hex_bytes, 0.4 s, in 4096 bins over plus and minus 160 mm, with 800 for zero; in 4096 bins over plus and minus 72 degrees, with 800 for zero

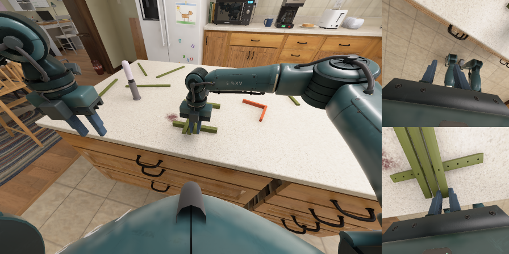R 17 379 363, -1 100 -4, 98 0 -22, 17. L -265 250 235, 0 100 -1, 100 0 1, 40. Base. Head 0 45. Camera 430, 0 71 71, 100 0 0

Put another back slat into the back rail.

80A87A83680081E7C3FED800800800800800800A38800800800800800
